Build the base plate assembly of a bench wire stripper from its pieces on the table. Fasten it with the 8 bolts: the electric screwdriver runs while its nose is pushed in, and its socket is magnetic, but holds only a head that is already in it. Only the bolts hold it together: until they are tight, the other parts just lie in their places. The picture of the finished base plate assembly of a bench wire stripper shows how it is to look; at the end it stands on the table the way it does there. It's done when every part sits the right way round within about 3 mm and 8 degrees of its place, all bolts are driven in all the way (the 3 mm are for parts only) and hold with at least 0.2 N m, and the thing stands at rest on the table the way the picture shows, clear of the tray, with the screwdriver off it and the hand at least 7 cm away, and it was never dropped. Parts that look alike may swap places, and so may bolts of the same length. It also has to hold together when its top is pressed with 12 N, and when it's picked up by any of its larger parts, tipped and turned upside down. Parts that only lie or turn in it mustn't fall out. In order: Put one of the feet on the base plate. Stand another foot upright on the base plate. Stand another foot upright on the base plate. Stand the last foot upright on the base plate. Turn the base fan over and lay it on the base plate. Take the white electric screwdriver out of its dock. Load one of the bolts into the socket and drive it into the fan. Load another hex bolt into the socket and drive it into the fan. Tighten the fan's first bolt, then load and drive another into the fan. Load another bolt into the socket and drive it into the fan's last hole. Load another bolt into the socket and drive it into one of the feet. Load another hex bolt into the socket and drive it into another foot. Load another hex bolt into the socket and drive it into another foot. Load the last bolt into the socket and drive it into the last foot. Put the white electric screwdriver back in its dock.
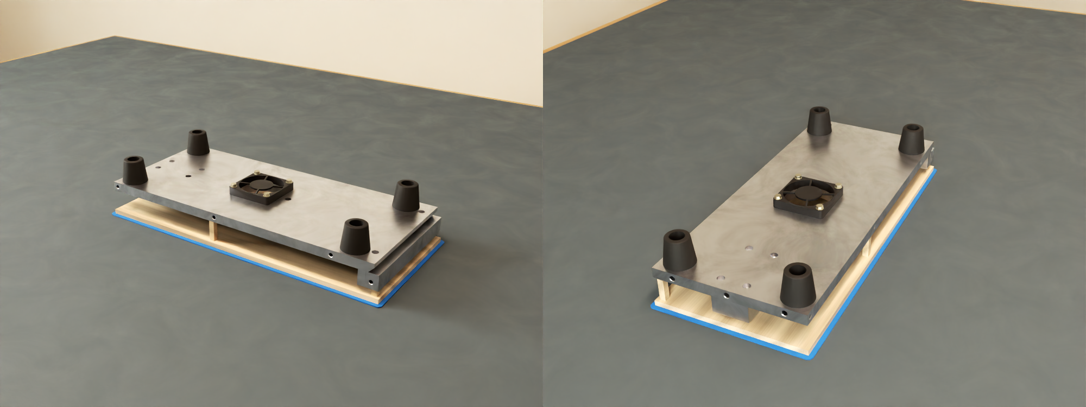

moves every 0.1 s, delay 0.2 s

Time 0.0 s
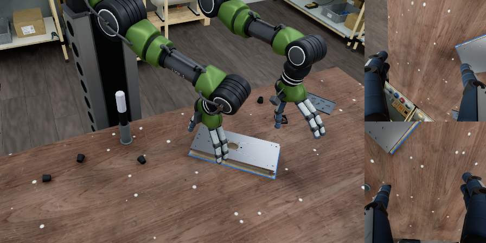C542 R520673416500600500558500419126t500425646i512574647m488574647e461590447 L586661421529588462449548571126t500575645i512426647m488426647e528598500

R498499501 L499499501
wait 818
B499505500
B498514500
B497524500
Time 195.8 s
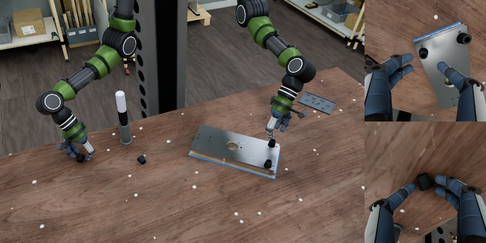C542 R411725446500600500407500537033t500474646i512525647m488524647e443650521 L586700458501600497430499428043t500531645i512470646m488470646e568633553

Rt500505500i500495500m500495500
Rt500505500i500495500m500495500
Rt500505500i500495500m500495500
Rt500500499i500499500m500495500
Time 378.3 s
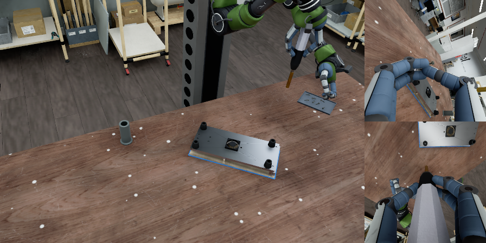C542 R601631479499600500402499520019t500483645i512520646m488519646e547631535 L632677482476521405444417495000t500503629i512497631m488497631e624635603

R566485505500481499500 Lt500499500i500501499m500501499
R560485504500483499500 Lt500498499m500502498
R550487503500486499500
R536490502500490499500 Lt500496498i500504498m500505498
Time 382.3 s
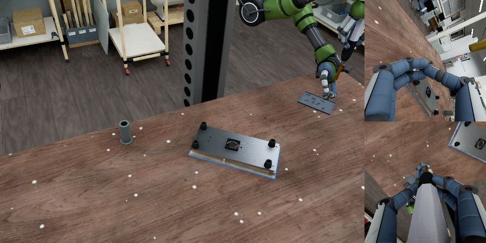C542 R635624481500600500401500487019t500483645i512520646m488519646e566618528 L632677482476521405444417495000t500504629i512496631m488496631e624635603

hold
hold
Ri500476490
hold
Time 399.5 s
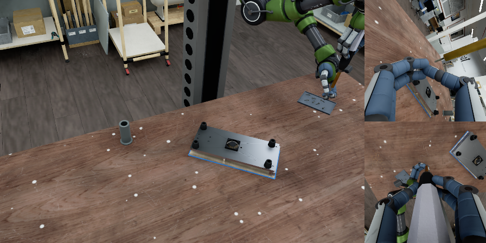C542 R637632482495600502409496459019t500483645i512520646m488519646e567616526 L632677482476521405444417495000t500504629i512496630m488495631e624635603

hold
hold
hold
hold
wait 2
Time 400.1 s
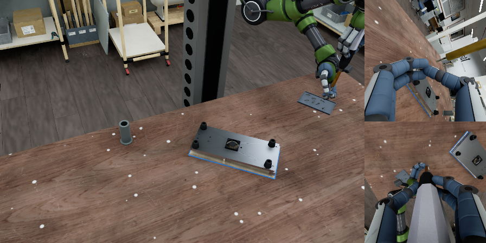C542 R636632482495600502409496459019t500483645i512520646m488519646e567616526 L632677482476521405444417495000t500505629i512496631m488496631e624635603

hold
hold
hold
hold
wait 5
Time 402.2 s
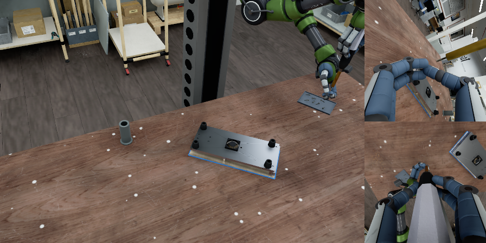C542 R636632482495600502409496459019t500483645i512520646m488519646e567616526 L632677482476521405444417495000t500505629i512496631m488496631e624635603

hold
hold
hold
hold
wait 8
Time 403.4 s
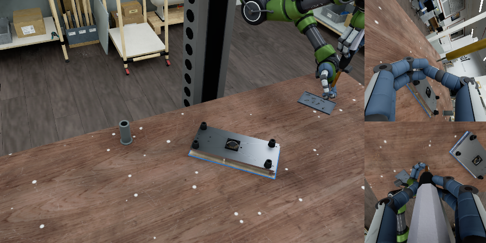C542 R636632482495600502409496459019t500483645i512520646m488519646e567616526 L632677482476521405444417495000t500505629i512496631m488496631e624635603

hold
hold
hold
hold
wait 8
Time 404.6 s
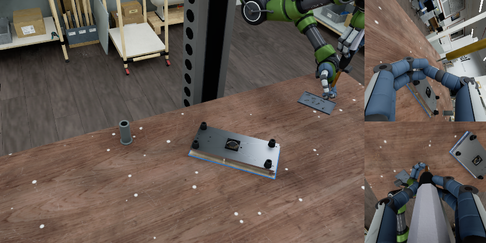C542 R636632482495600502409496459019t500483645i512520646m488519646e567616526 L632677482476521405444417495000t500505629i512496631m488496631e624635603

hold
hold
hold
hold
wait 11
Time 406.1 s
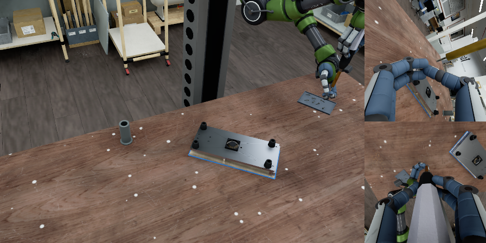C542 R636632482495600502409496459019t500483645i512520646m488519646e567616526 L632677482476521405444417495000t500505629i512496631m488496631e624635603

hold
hold
Rm500476490
hold
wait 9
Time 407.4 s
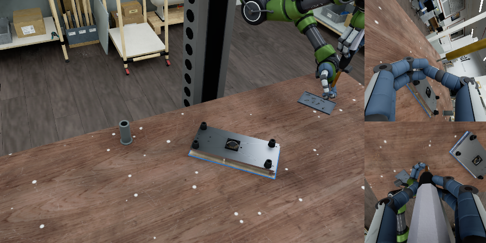C542 R636632482495600502409496459019t500483645i512520646m488519646e567616526 L632677482476521405444417495000t500505629i512496631m488496631e624635603

hold
hold
hold
hold
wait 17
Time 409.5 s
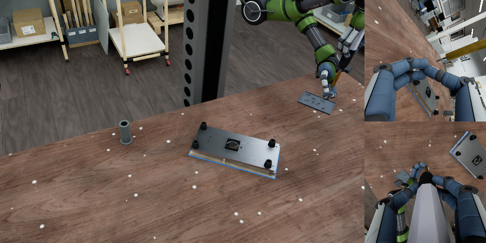C542 R636632482495600502409496459019t500483645i512520646m488519646e567616526 L632677482476521405444417495000t500505629i512496631m488496631e624635603

hold
hold
hold
hold
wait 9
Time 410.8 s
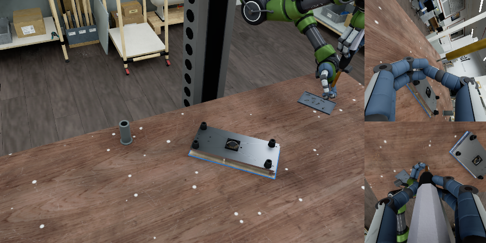C542 R636632482495600502409496459019t500483645i512520646m488519646e567616526 L632677482476521405444417495000t500505629i512496631m488496631e624635603

hold
hold
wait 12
Lt500501500m500500499
Lt500504500i500496500m500496500
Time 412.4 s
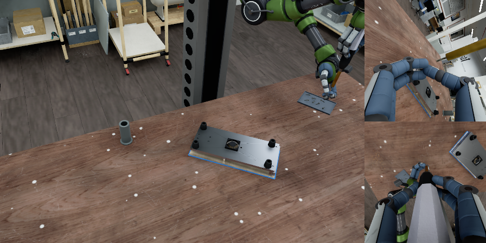C542 R636632482495600502409496459019t500483645i512520646m488519646e567616526 L632677482476521405444417495000t500505629i512496631m488496631e624635603

Lt500508500i500492500m500493500
Lt500508500i500492500m500493500
Lm500495500
hold
hold
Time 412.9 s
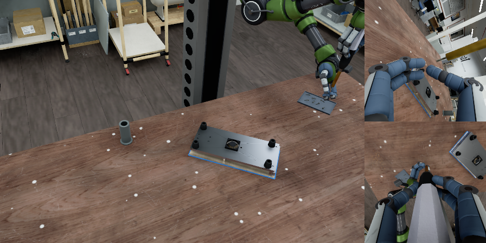C542 R636632482495600502409496459019t500483645i512520646m488519646e567616526 L632677482476521405444417495006t500512629i512489630m488489630e624635603

hold
R492500500500502499500 L500498506
R481504497499505499500 L502497513
R466511493499510499500 L505499521502501498500
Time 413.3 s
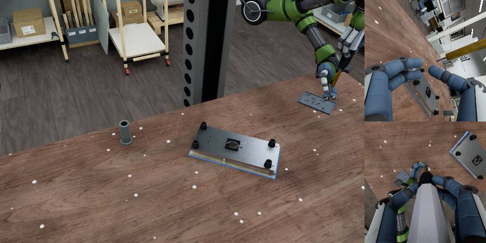C542 R636632481495600502409496459019t500483645i512520646m488519646e567616526 L632677482476521405444417495009t500514629i512488631m488488631e624635603

R453519490499514499500 L508503525506503495500
R445524488500516499500 L512511527512506489500
R441526487500517500500 L516521528519508484500
R441527487499518500500 L519527529524510480500
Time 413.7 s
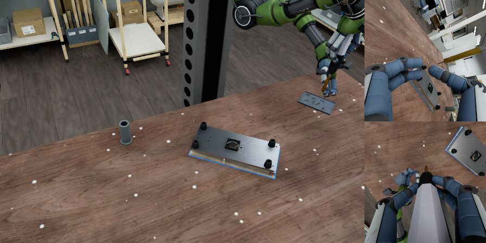C542 R625636479497600501405497470019t500483645i512520646m488519646e561621528 L634678488475526407441419493009t500514629i512488631m488488631e623637609

R441527487499518500500 L519531530526511478500
R440527488499518499500 L520531531527511478500
R439528487499518499500 L520531531528511478500
R439529487499518499500 L521531531528511477500
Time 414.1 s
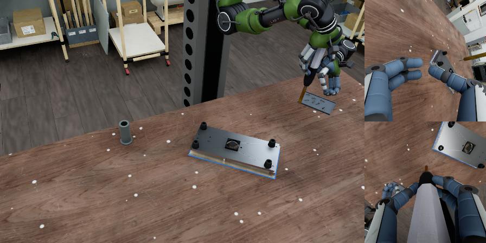C542 R603647473498600501400498493019t500483645i512520646m488519646e544632535 L641689499475558423421441481009t500514629i512487631m488488631e623639614

R440529487499518500500 L521532531528512477500
R441529487499518500500 L521532531528512477500
R440529488499518500500 L519531529528512477500
R440529489499518499500 L518532529528512477500
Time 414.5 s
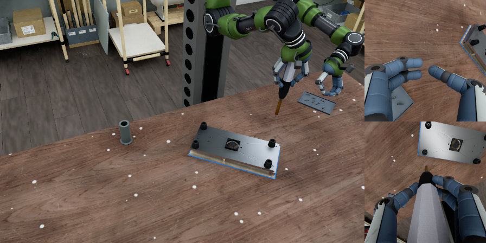C542 R586656468500600501401500511019t500483645i512520646m488519646e535636540 L647699509483582445409466478009t500514629i512487631m488488631e625638613

R440528490499518499500 L518531529528511477500
R447529491499516500500 L518532530528511477500
R458530493499513500500 L518532530527511477500
R473526495499508500500 L515531525523510481500
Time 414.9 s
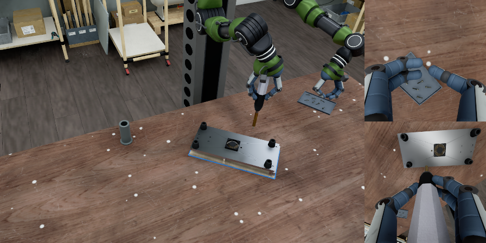C542 R564668463501600500406501534019t500483645i512520646m488519646e525640549 L654712520504598480401501486009t500514629i512487631m488488631e627636606

R487518498 L511529518516507487500
R496510500 L506522511509504493500
R500505501 L502513506
R500502501
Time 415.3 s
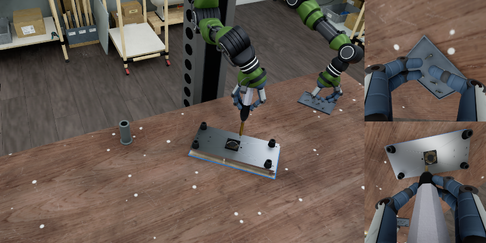C542 R557676461502600500408502540019t500483645i512520646m488519646e523641552 L659722527520598500402520497009t500514629i512487631m488488631e628633600

R500502501
L500499501
hold
hold
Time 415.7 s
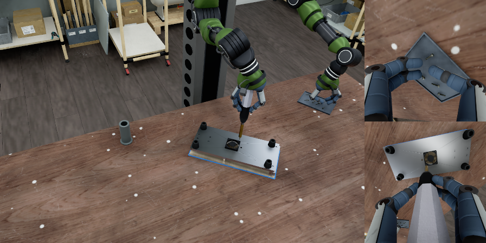C542 R557677461501600499408501540019t500483645i512520646m488519646e523641552 L659724528521598501402521498009t500514629i512487631m488488631e628633599

hold
hold
hold
hold
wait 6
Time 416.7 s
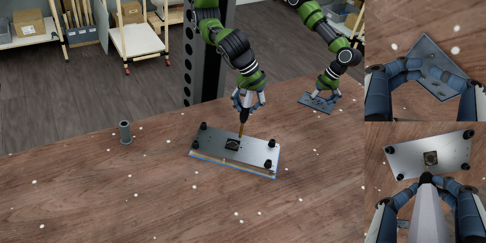C542 R557677461501600499408501540019t500483645i512520646m488519646e523641552 L659724528521598501402521498009t500514629i512487631m488488631e628633599

hold
hold
hold
hold
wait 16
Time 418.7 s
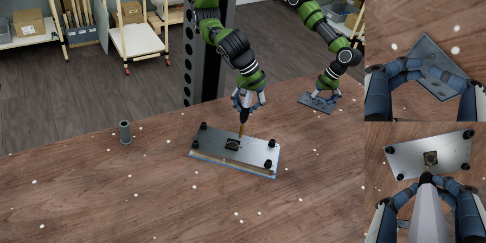C542 R557677461501600499408501540019t500483645i512520646m488519646e523641552 L659724528521598501402521498009t500514629i512487631m488488631e628633599

hold
hold
hold
hold
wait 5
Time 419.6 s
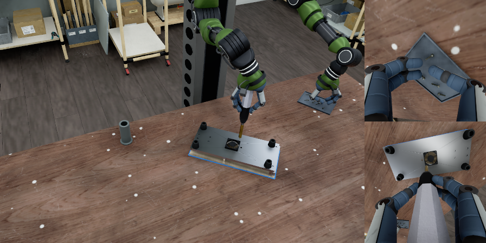C542 R557677461501600499408501540019t500483645i512520646m488519646e523641552 L659724528521598501402521498009t500514629i512487631m488488631e628633599

hold
hold
hold
hold
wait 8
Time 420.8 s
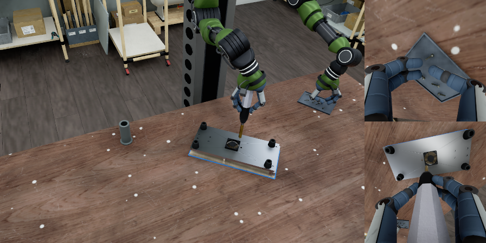C542 R557677461501600499408501540019t500483645i512520646m488519646e523641552 L659724528521598501402521498009t500514629i512487631m488488631e628633599

hold
hold
Rm500476489
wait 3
R500499501
R500500500
R500501500
hold
